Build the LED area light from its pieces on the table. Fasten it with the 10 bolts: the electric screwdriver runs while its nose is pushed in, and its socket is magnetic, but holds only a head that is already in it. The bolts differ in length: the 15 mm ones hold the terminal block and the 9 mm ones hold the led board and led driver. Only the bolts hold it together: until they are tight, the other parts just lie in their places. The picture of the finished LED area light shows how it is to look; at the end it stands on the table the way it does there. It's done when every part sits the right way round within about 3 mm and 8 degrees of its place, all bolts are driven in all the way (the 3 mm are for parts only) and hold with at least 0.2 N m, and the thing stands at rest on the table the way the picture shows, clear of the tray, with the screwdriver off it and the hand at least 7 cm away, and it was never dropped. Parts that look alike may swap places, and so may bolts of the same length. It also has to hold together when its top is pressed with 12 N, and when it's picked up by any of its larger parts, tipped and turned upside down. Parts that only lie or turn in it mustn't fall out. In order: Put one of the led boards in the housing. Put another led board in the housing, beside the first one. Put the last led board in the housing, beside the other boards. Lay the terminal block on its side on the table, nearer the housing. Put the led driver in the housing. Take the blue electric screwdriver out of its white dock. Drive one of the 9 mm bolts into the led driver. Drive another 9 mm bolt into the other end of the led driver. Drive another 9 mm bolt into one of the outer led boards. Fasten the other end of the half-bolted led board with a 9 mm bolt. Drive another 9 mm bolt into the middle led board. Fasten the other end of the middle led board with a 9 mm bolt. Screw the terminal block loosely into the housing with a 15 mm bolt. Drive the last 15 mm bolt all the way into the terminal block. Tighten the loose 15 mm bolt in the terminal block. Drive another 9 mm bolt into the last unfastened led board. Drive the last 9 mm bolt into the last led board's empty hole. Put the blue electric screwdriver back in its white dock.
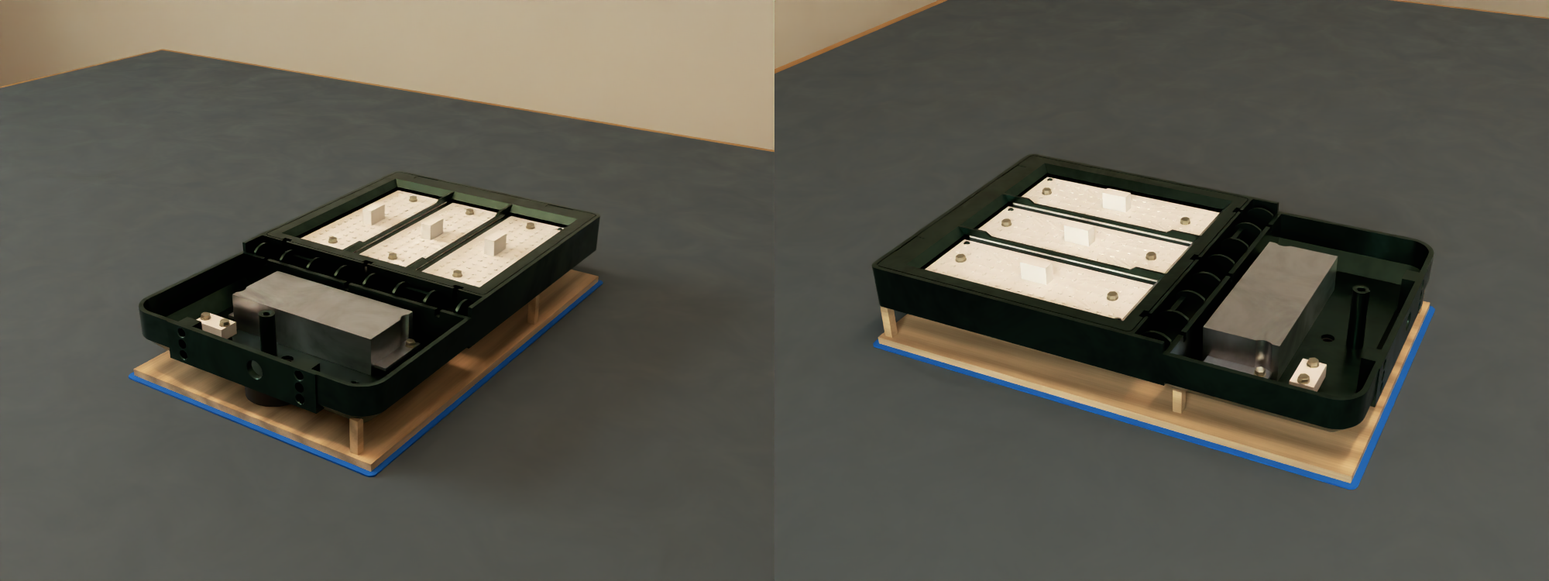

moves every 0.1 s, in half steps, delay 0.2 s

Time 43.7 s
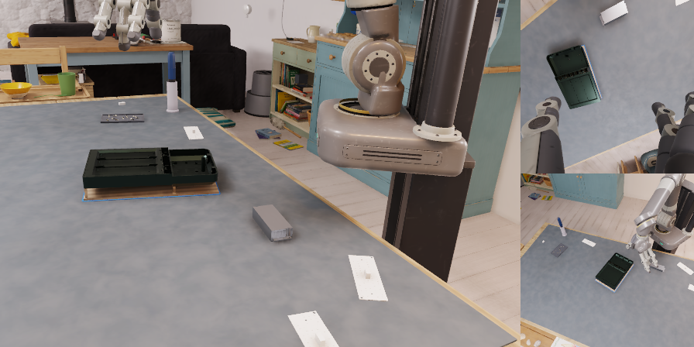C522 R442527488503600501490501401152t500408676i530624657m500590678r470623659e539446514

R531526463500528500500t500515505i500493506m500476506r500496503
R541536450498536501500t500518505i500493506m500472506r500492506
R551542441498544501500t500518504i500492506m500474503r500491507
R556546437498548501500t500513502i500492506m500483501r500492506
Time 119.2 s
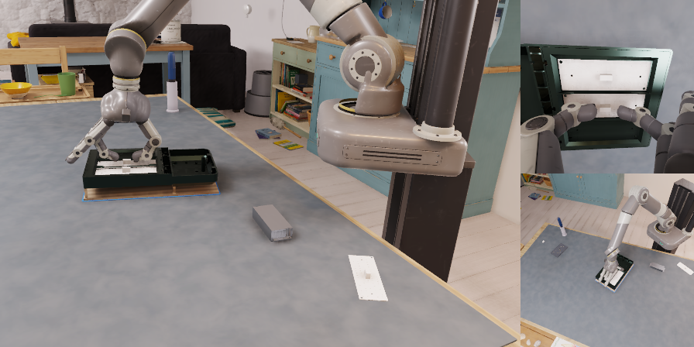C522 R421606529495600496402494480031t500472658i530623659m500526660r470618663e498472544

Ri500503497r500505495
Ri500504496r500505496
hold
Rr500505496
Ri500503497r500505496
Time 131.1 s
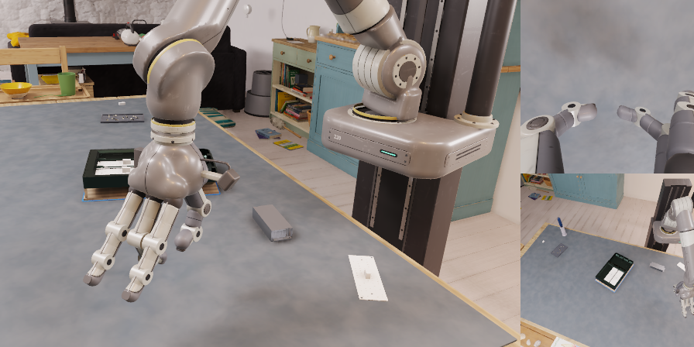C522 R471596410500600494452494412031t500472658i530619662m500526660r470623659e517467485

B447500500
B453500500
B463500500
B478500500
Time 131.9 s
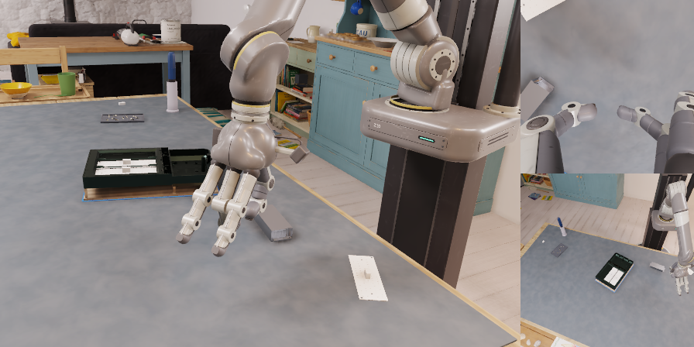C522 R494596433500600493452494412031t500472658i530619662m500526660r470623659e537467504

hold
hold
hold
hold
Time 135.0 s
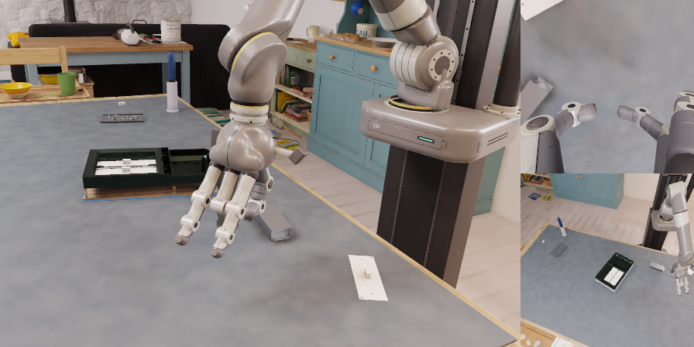C522 R494596432500600493452494413031t500472658i530619662m500526660r470623659e538467504

R528502502500534500500
R532502503500544500500
R540504500500550500500
R542506500500552500500
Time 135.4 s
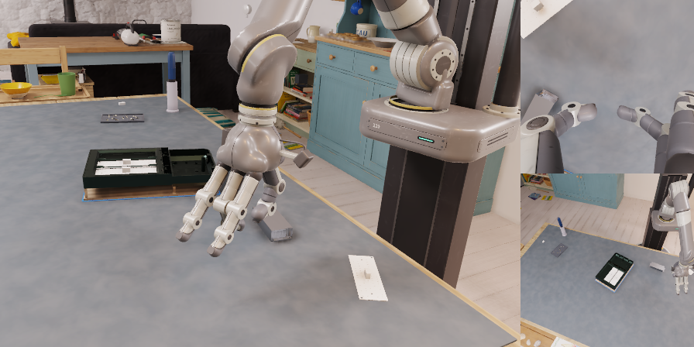C522 R499596433498600494434494425031t500472658i530619662m500526660r470623659e542465502

R542506502500552500500
R540506500500552500500t500499500m500501500
R539506499500552500500
R539506499500552500500
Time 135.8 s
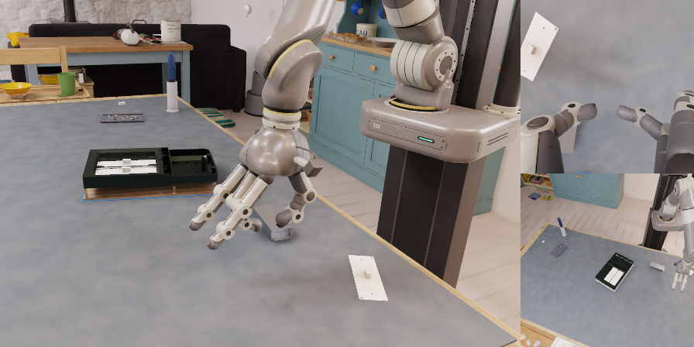C522 R508598434496600494410494458031t500472658i530619662m500526660r470623659e550462498

R542504500500552500500
R542506502500554500500
R542506502502554499500
R542506502502552499500
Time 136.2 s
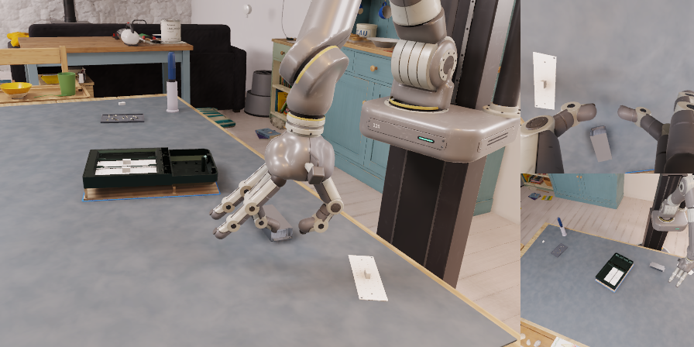C522 R518599435494600496400494498032t500471658i530619662m500527661r470623659e557460493

R540506502500552500500e522496489
R540506502500552500500
R540506502500552500500
R540506502500554500500
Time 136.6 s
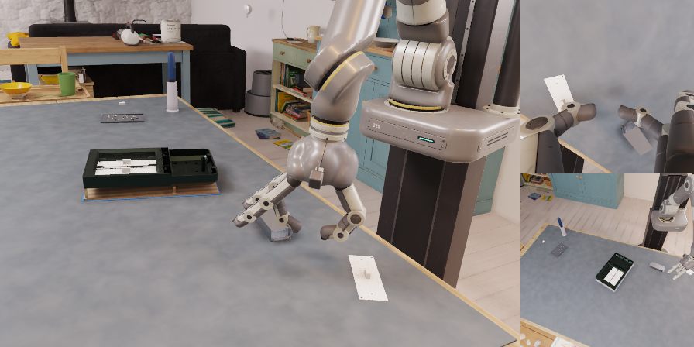C522 R528600436493600500408494538032t500471658i530619662m500527661r470623659e563459491

R540506500500554500500
R537506499500552500500
R538506501500552500500
R539504503500552500500
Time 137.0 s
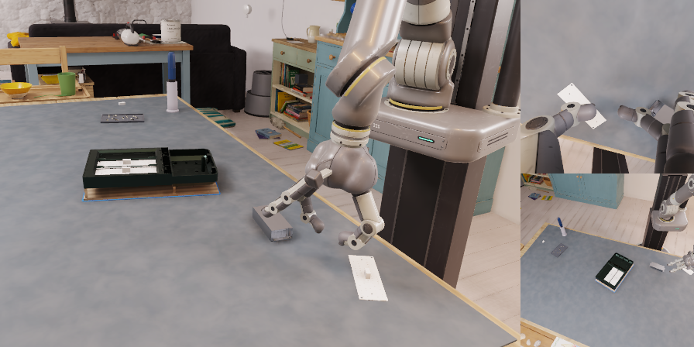C522 R538602436494600502432494573032t500471658i530619662m500527661r470623659e569458488

R540506502500552500500
R540508502500552500500
R542506502500552500500
R538510501500548500500
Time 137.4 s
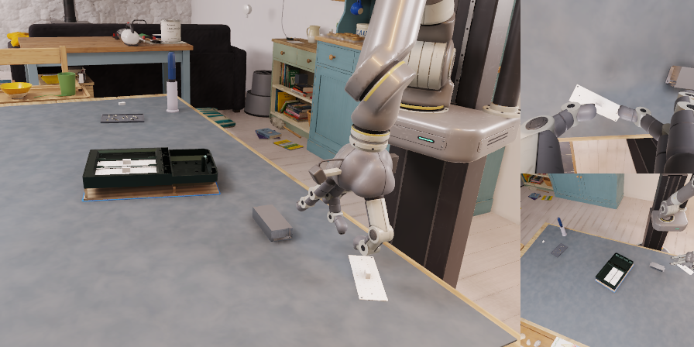C522 R547603436495600504466494594032t500471658i530619662m500527661r470623659e575458486

R532520501500540500500
R521530500501528498500
R508538500499514498500e486518475
R502534499
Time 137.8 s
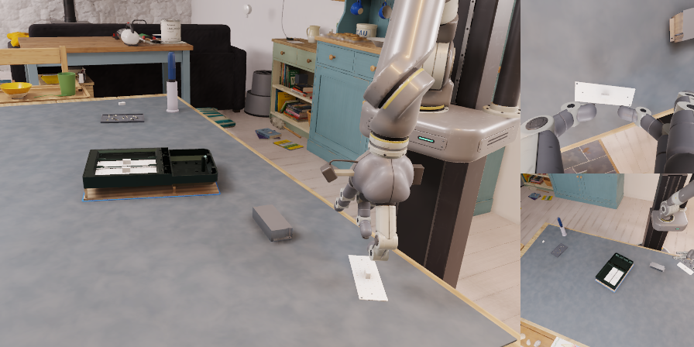C522 R555607435497600506500494600032t500471658i530619662m500527661r470623659e578459482

R500518500
R500504500500498500500
hold
hold
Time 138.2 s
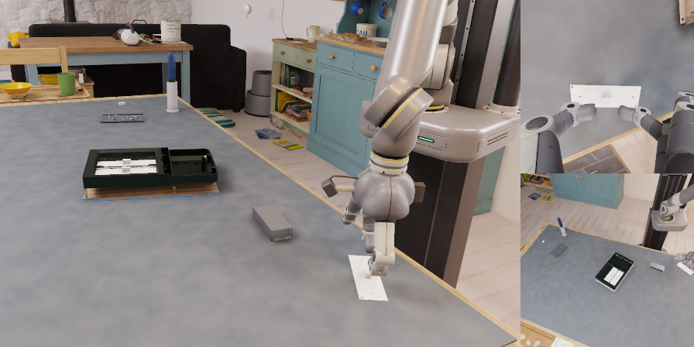C522 R556612435497600506504494600032t500471658i530619662m500527661r470623659e576461479

hold
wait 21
R501504502
R499514502
R497524503
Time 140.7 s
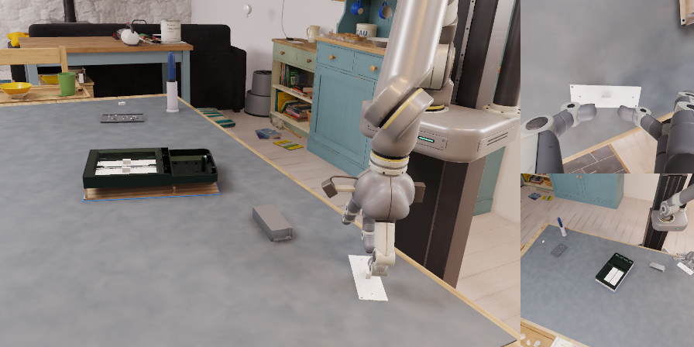C522 R556612435497600506503494600032t500471658i530619662m500527661r470623659e576461479

R497526503
R499524502
R499518502
R500512500
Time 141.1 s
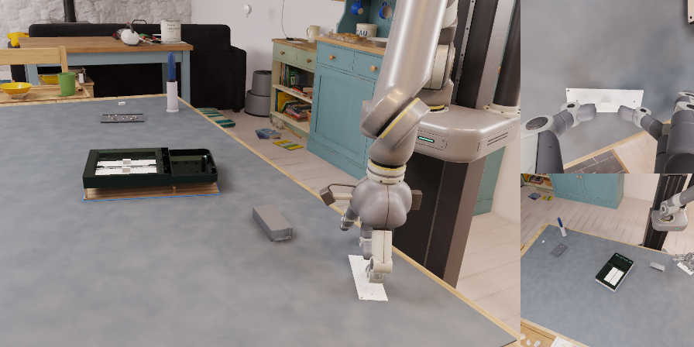C522 R555617436497600506503494600032t500471658i530619662m500527661r470623659e575464475

R500510500
R500506500
hold
R500500500
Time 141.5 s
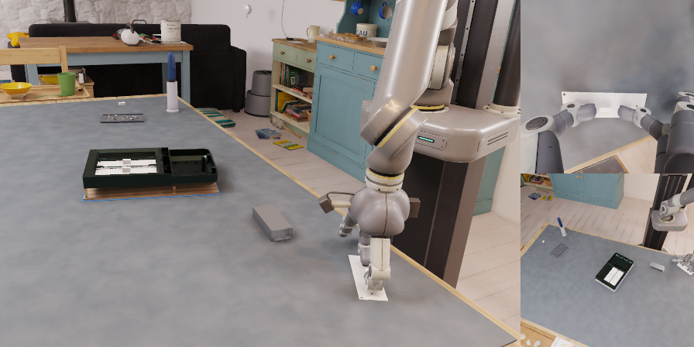C522 R555620436497600506503494600032t500471658i530619662m500527661r470623659e574466474

Rt500505500m500494500
hold
Rt500505500
Rt500504500m500494500
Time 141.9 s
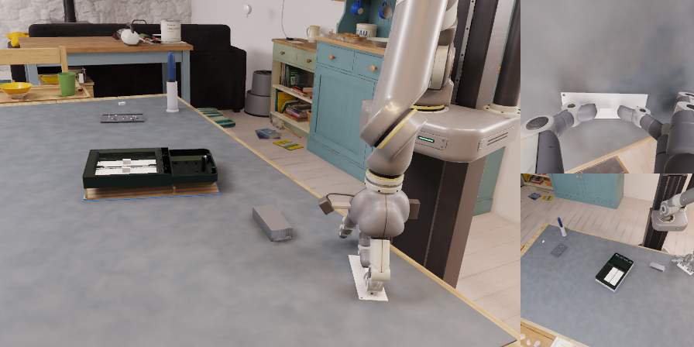C522 R555620436497600506503494600026t500474658i530619662m500523661r470623659e574466474

Rm500494500
Rt500503500m500494500
Rt500504499m500494499
Rt500499499m500499499
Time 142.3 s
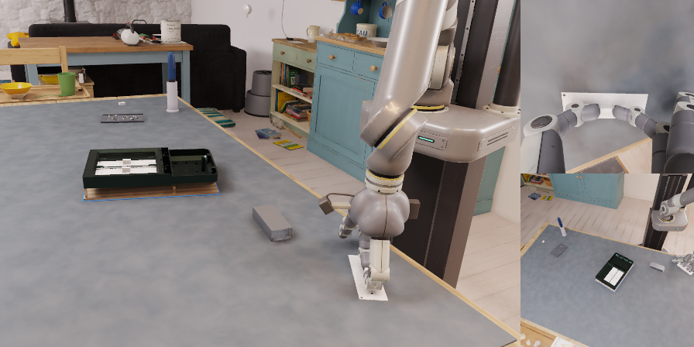C522 R555620436497600506503494600016t500477658i530619662m500517661r470623659e574466474

Rt500501499i500504496m500496498r500500499
Rt500501498i500501500m500496497r500496503
Rt500503499i500498501m500495498r500494505
Ri500497502r500496503
Ri500494504r500498501
